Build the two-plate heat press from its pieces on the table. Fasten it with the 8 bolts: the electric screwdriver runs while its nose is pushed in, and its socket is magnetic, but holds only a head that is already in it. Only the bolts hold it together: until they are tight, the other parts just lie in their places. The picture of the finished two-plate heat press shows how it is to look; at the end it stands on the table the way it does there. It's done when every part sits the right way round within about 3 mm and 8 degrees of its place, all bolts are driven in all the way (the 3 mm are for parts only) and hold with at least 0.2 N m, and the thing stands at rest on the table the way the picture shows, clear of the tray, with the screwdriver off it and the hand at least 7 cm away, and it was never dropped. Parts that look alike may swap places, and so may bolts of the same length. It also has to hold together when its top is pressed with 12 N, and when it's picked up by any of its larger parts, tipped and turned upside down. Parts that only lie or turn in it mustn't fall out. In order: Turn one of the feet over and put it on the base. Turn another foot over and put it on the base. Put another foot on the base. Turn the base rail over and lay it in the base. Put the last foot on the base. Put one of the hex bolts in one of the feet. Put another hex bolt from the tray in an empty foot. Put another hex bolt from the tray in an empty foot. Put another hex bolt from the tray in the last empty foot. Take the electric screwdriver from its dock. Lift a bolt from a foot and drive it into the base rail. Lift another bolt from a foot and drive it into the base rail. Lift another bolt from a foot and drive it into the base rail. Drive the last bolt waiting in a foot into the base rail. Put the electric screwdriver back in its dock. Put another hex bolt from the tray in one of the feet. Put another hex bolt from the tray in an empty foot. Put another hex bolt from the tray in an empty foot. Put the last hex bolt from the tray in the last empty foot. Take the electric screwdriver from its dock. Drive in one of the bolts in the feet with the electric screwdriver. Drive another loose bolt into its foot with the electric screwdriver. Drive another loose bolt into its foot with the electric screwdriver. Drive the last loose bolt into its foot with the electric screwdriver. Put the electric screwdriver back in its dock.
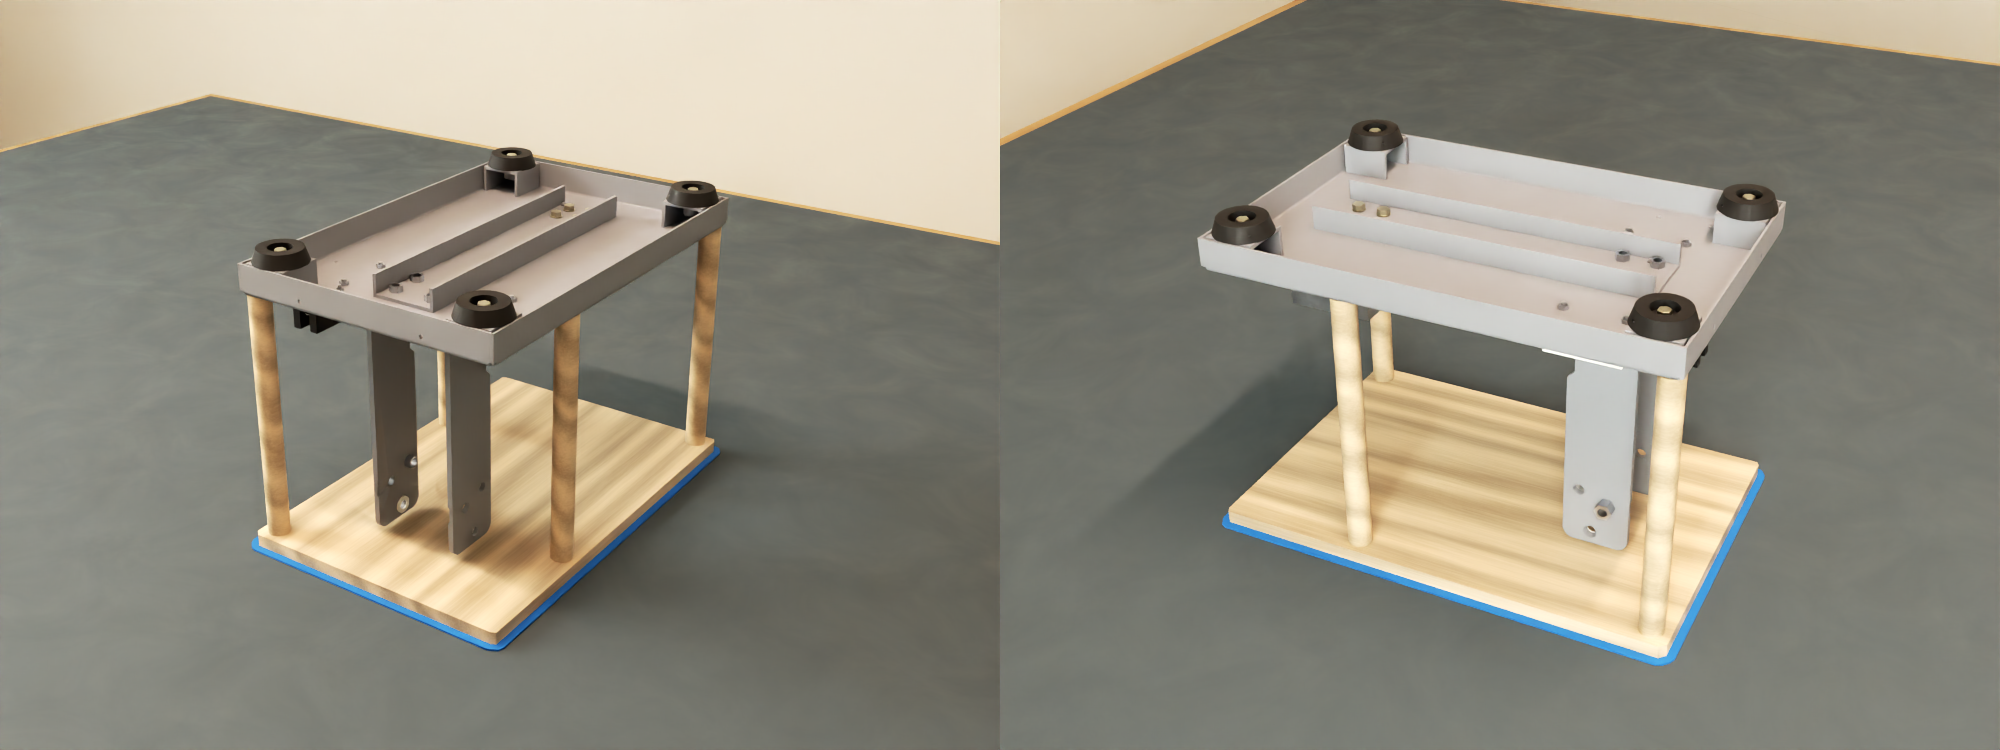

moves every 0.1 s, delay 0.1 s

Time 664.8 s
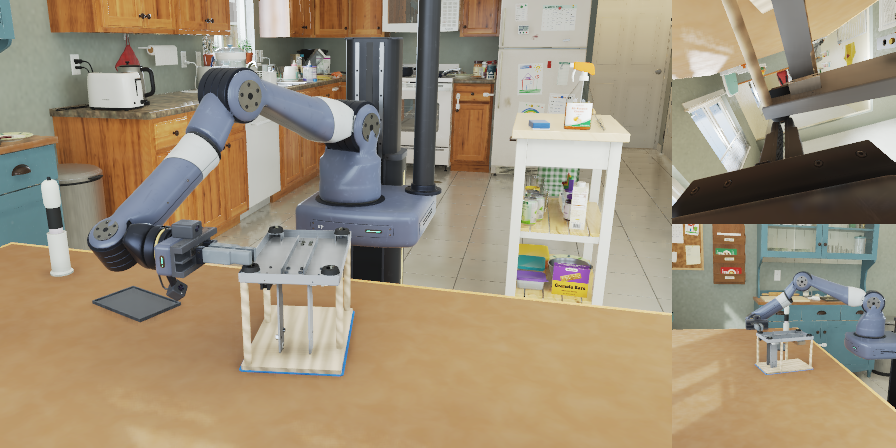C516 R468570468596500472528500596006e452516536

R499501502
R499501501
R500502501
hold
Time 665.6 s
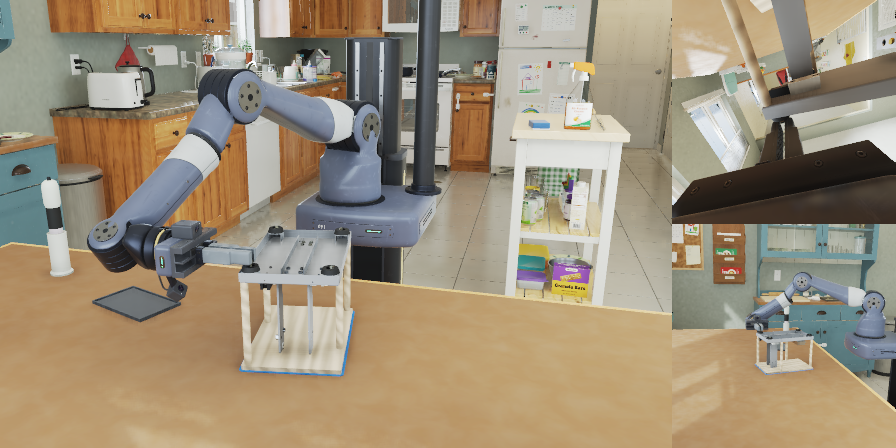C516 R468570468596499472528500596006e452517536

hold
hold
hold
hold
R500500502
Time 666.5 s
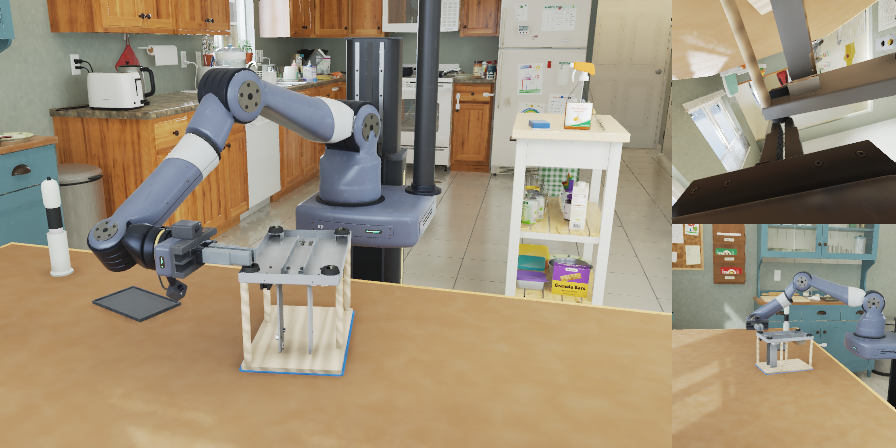C516 R468570468596500472528500596006e452516536

hold
R500499502
hold
R499499501
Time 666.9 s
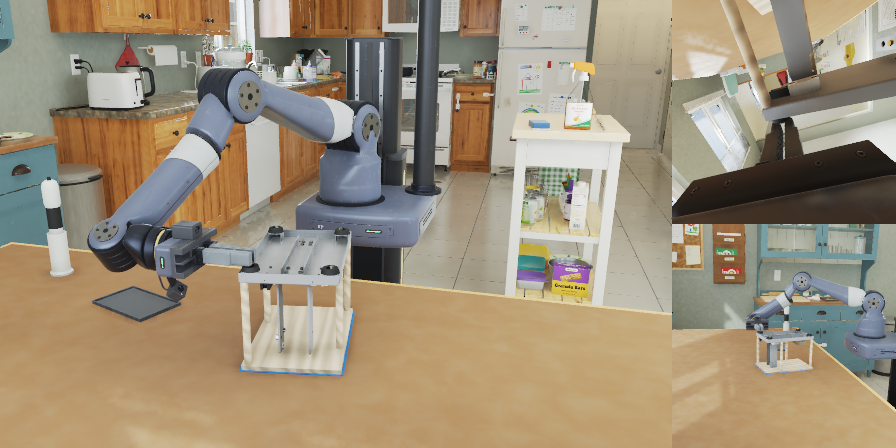C516 R468570469596500472528500596006e452516536

R500500500
R501501501
hold
hold
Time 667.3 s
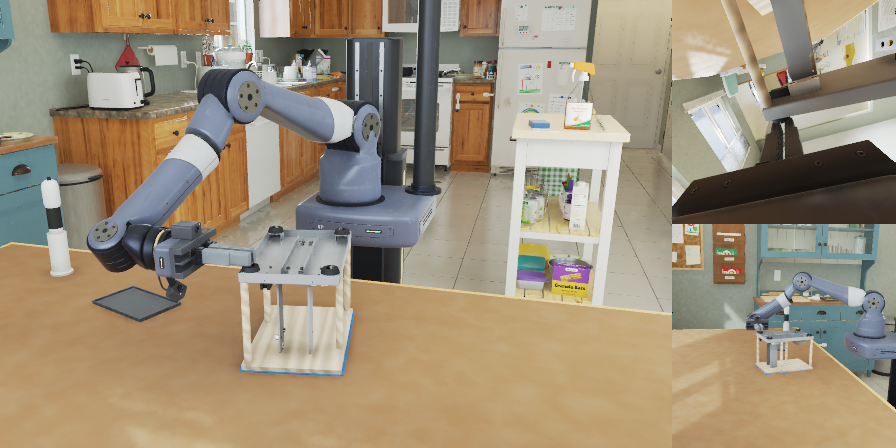C516 R468571469596500472528500596006e452516536

hold
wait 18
R500500500
R500501500
R500501501500500500514
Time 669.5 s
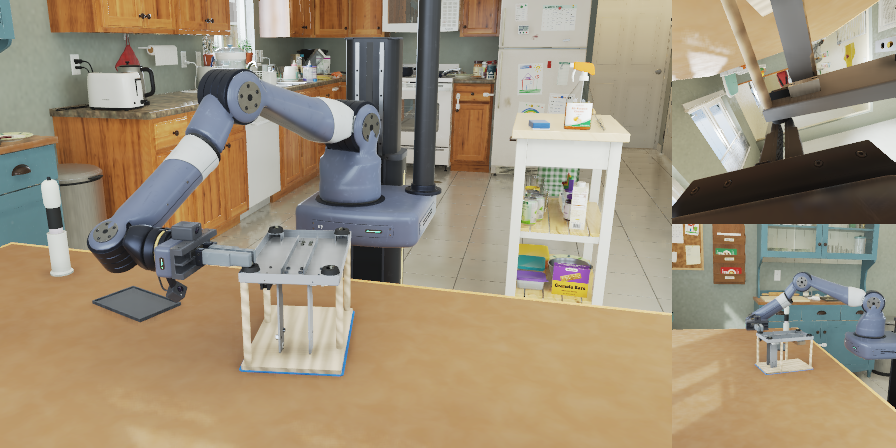C516 R468571469596500472528500596006e452517536

R501500501500500500506
hold
hold
R500493501500500501500
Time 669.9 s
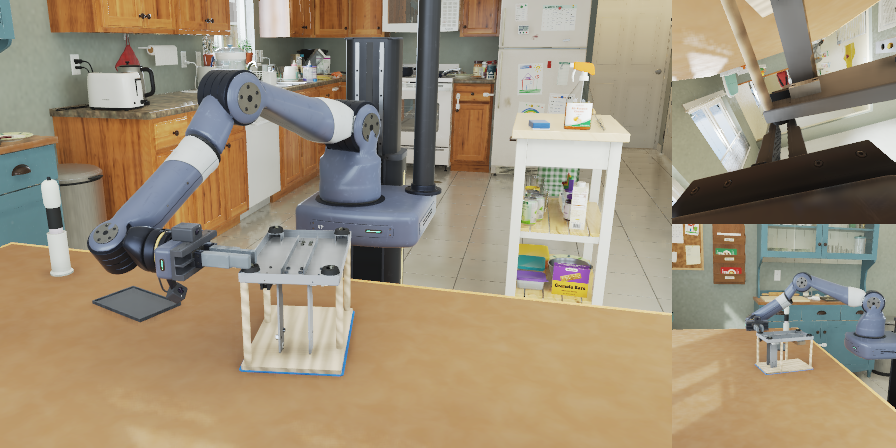C516 R468571469596500472528500596012e452517536

R500482501500500502500
R494474506499500505500
R483474517498501508500
R472477526497501511506
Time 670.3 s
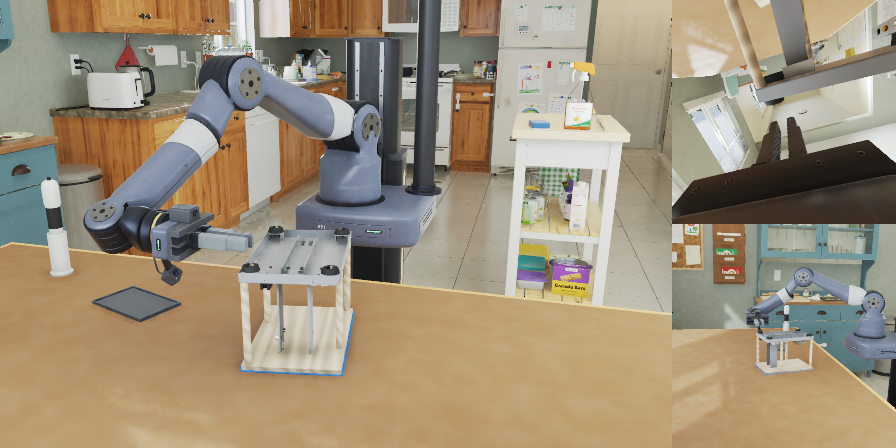C516 R465562472596506471529503596012e452507540

R465484532497501513500
R461489535498501514509
R462493535499501514500
R461495534499500515506
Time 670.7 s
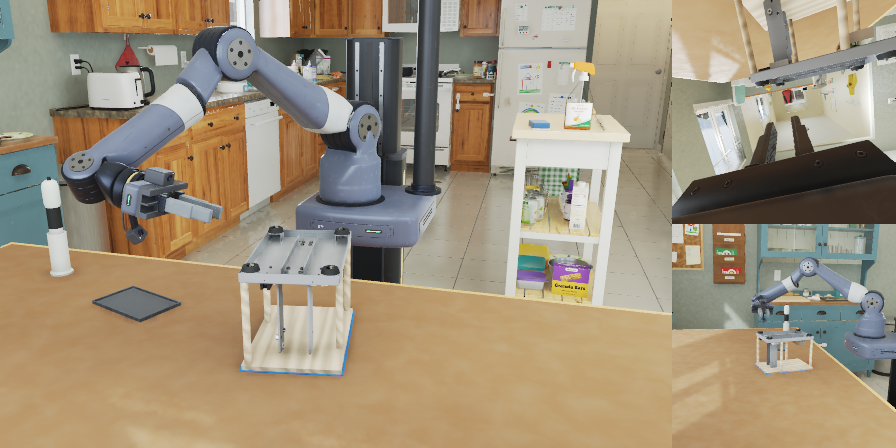C516 R448557486592524469529512595023e447496551

R461495534498500516500
R461495534499500516506
R460495536500501517500
R460496536500501517505
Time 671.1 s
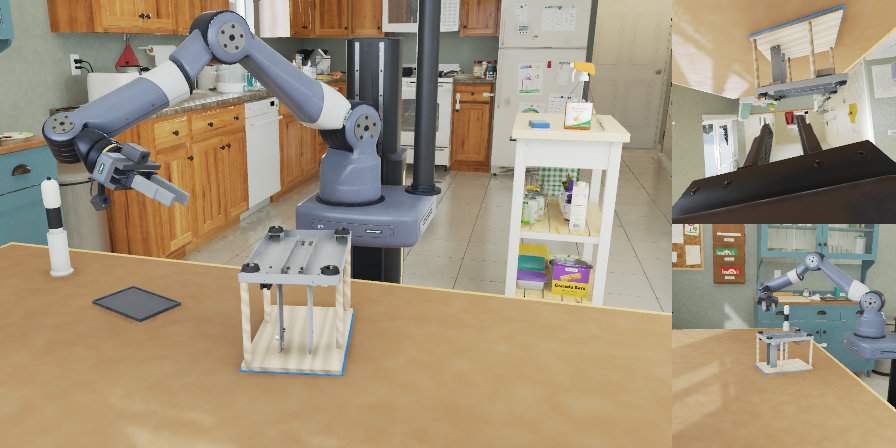C516 R431555500583545467526520594035e444489562

R460496536501500518500
R460496535502500518506
R459495536502501518500
R459495536502501517505
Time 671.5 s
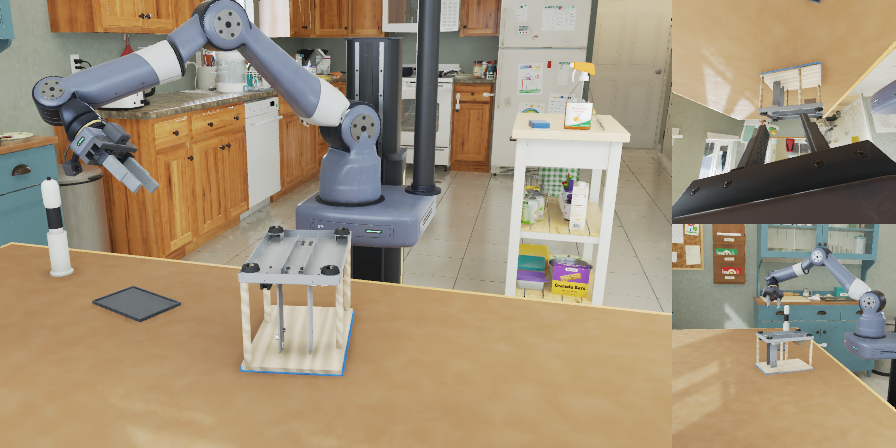C516 R413554516568566468521525595047e443484572

R459495536503500517500
R458494536505500518506
R458494536506501517500
R459493536506501516504
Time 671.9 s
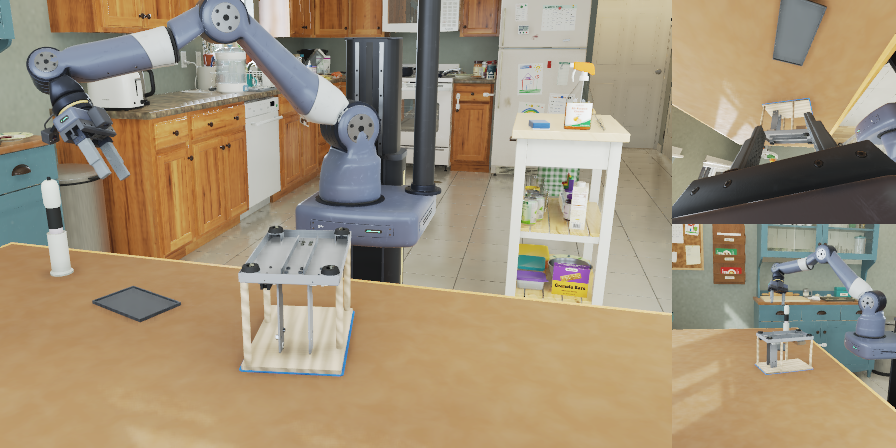C516 R392551534547584472516523596061e441481579

R459494536506500516500
R458494536506500516500
R458494536507500515500
R459494536508501514500
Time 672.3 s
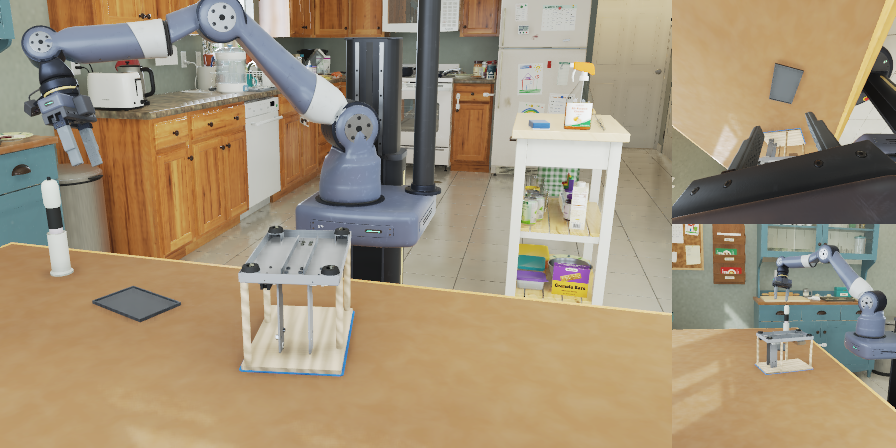C516 R376549548529594480511518598062e439482584

R459495537508501513500
R459497537508501512500
R459499537508501511500
R462504534508501510500
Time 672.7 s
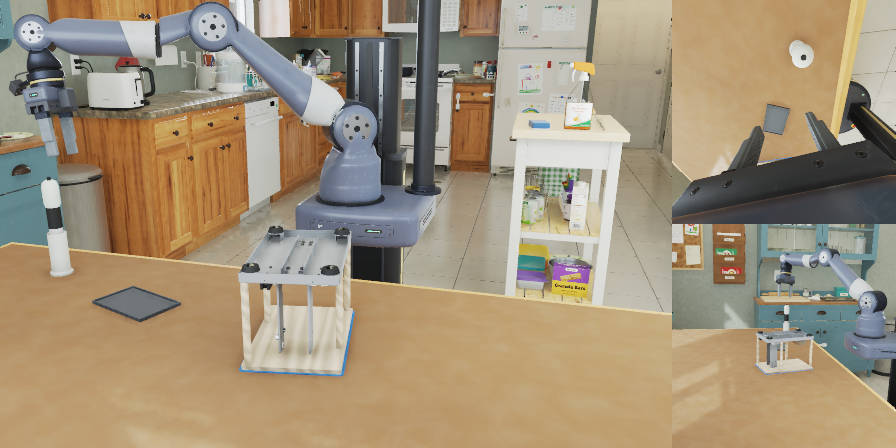C516 R357547564511599491511508599062e433488588

R468510529507500509500
R478514520506500507500
R489517510504501504500
R497514503502501503500
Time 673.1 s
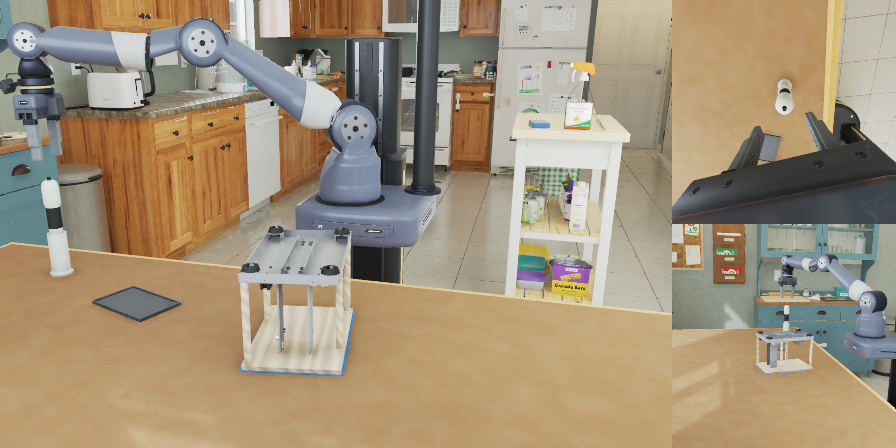C516 R347554573501600500511500599062e429494590

R500508501
R501502500
R501501499
hold
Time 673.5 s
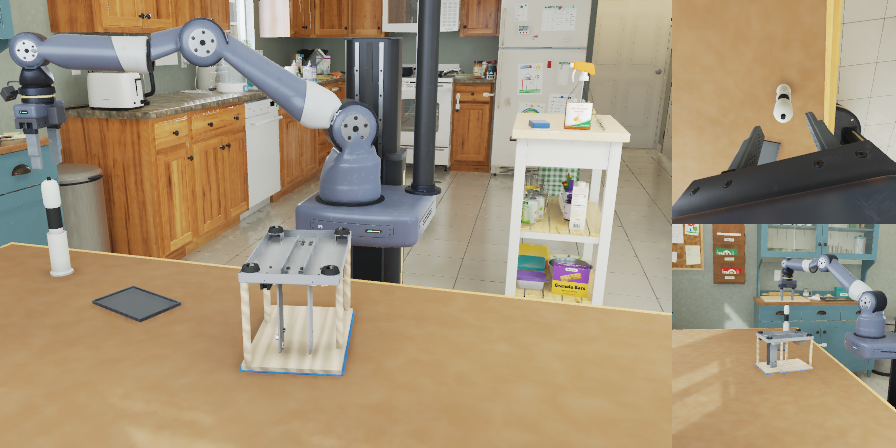C516 R347556573500600500511500599062e430493590

hold
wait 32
R501503501500500500497
R501511501500500500507
R501520501500500500496
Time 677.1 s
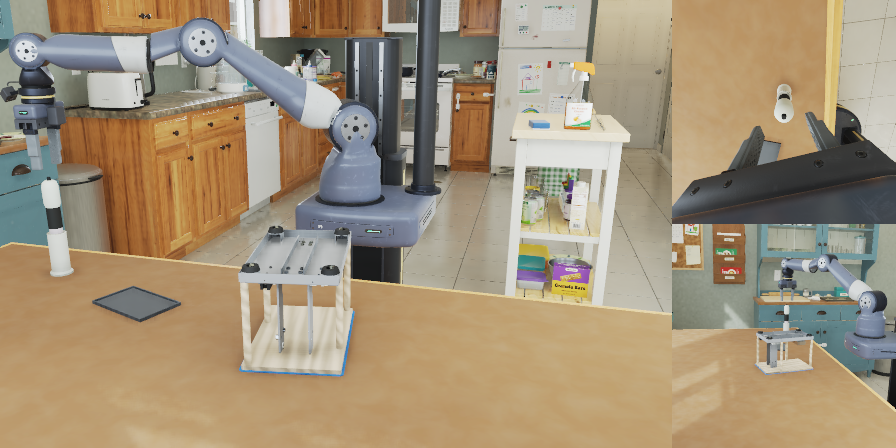C516 R347557573500600500511500599059e429493590

R501525500
R500528500
R500529500501499500500
R500527500
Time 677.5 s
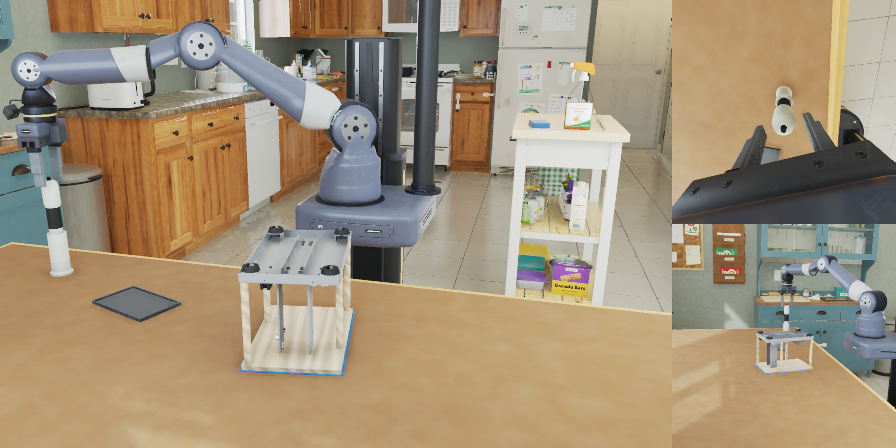C516 R346568573500600500511500599055e428496589

R501527500500500500500
R502523500500500500503
R502516500
R501510500500500501495
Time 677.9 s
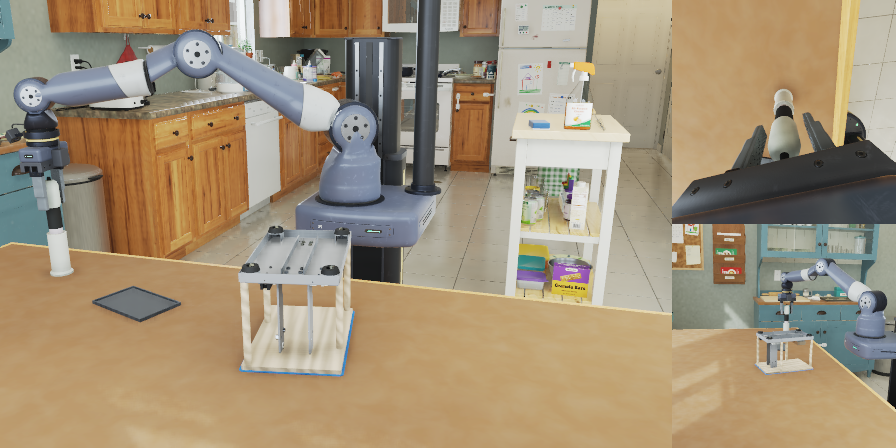C516 R347579573501600501510499599058e426500589

R501505500
R501502500
R501501500
R501501500500500500460
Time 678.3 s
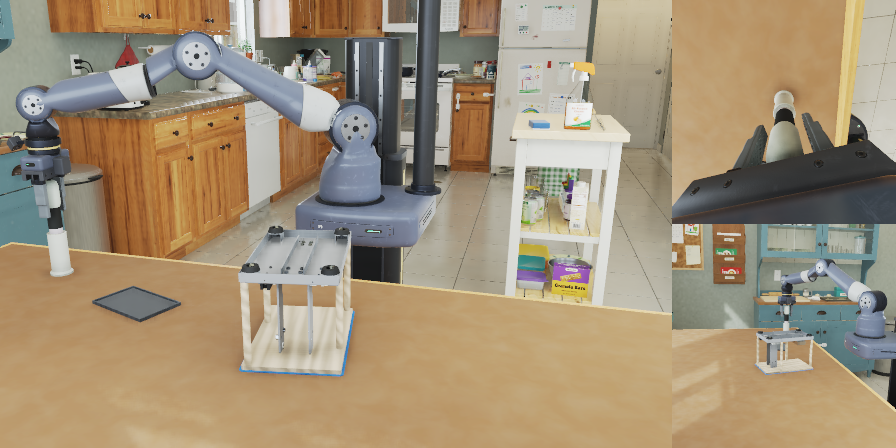C516 R346582573500600501511499599052e426500589

R501500500500500500460
R501499500500500500460
R501499500500500500465
R501499500
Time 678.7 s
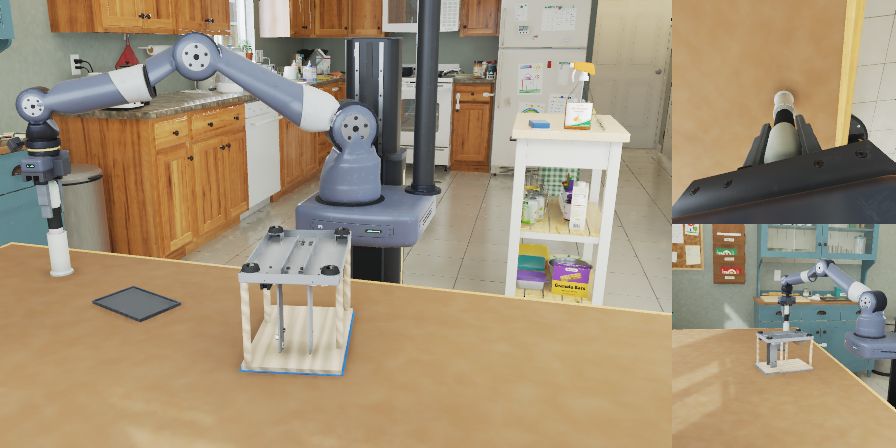C516 R346582573500600501511499599034e426500589

hold
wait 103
R501494500
R501483500
R501469501
